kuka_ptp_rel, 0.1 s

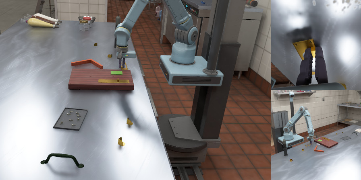R joints -40 37 -25 123 26 31 69, 457 145 18, 1 -1 -100, 100 3 1, 7. Torso joints 430. Base. Camera 566 1650 586, -12 -90 -43, -99 10 7

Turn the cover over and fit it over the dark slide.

PTP_REL {A1 -0.69, A2 -0.81, A3 -0.88, A4 -0.06, A5 -1.00, A6 1.11, A7 0.32}
GRIP(4.2)
